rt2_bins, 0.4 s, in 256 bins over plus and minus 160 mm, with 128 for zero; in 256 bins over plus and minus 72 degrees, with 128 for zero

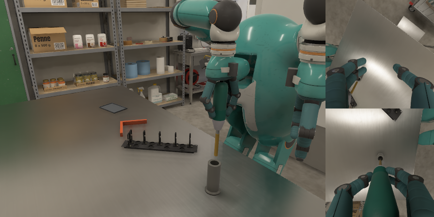R 410 202 1024, 1 1 -100, -100 -1 -1, 26, tips 0 -22 145, 12 21 146, -12 22 146. L 422 430 1042, -1 0 -100, 87 50 -1, 60, tips 0 39 146, 12 -38 147, -12 -37 147. Base. Camera 835 629 1259, -47 -80 -36, -86 51 -2

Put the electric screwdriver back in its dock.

0 128 127 117 128 128 128 232 128 128 128 128 128 128 128 128 128 128 128 128 128 128 128 133 128 128 128 128 128 128 128 128 128 128 128 128
